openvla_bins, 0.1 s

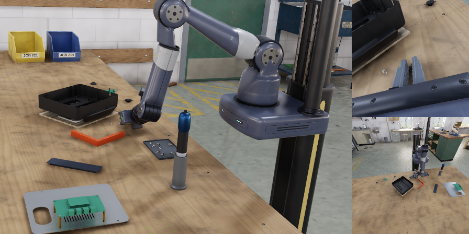R -187 12 1868, -44 15 89, 89 -9 45, 11. Base. Camera 664, 8 -94 -33

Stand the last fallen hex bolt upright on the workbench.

128 128 128 128 128 128 16 128 128 128
